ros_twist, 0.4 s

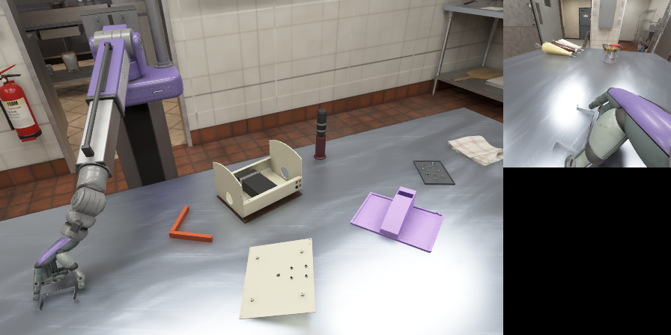R 820 -271 18, 57 -2 -82, -7 -100 -3, 59, tips 15 -6 122, 16 99 120, 6 37 87, -8 31 78, -18 32 71. Base. Camera 1535 34 711, -80 26 -53, 34 94 -6

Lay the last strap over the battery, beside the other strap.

twist: {linear: {x: 0.000, y: 0.002, z: -0.013}, angular: {x: 0.00, y: 0.00, z: 0.00}}
gripper: {position: 0.059}
thumb: {thumb_x: 0.000, thumb_y: 0.000, thumb_z: 0.000}
index: {index_x: 0.000, index_y: 0.000, index_z: 0.000}
middle: {middle_x: 0.000, middle_y: 0.000, middle_z: 0.000}
ring: {ring_x: 0.000, ring_y: 0.000, ring_z: 0.000}
little: {little_x: 0.000, little_y: 0.000, little_z: 0.000}
cmd_vel: {linear: {x: 0.000, y: 0.000}, angular: {z: 0.000}}
